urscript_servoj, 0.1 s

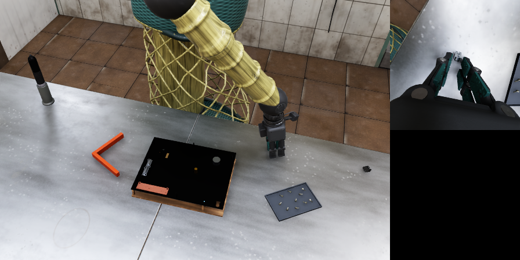R joints 122 45 17 121 -100 -27 22, 603 -310 783, 13 14 -98, 73 -69 0, 23. Torso joints 675. Base. Camera 947 -1116 1762, -46 51 -73, 75 66 0
servoj([2.1310, 0.7904, 0.3012, 2.1092, -1.7493, -0.4773, 0.3776])
rq_move(203)
set_torso([0.675])
set_base([0.000, 0.000, 0.0000])

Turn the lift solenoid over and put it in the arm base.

servoj([2.1373, 0.7859, 0.2998, 2.1117, -1.7366, -0.4804, 0.3674])
set_base([0.000, 0.000, -0.0004])
